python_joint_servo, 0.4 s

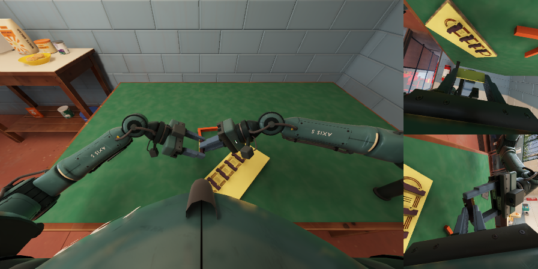R joints 70 51 -87 118 -72 34 -133, 381 -11 153, 1 85 -53, -1 53 85, 12. L joints 36 39 -47 117 -90 58 142, 381 2 151, 0 -87 -50, 100 0 0, 58. Torso joints 350. Base. Head 0 48. Camera 108 0 516, 67 0 -74, 0 -100 0
right.servo_j([1.221, 0.888, -1.514, 2.063, -1.256, 0.594, -2.320])
right.gripper.move(0.012)
left.servo_j([0.631, 0.686, -0.817, 2.047, -1.576, 1.011, 2.476])
left.gripper.move(0.058)
torso.move(0.350)
base.move(0.000, 0.000, 0.000)
head.move(-0.001, 0.836)

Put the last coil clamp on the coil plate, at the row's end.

right.gripper.move(0.000)
left.gripper.move(0.079)
head.move(-0.004, 0.835)
